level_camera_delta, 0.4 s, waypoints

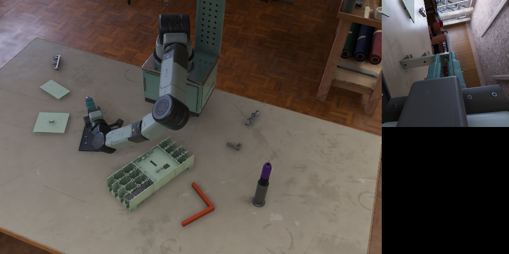R -363 1259 1346, -40 -7 91, 3 -100 -6, 14. Camera 1347, 3 72 70, 100 -4 0

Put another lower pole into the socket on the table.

R498500506
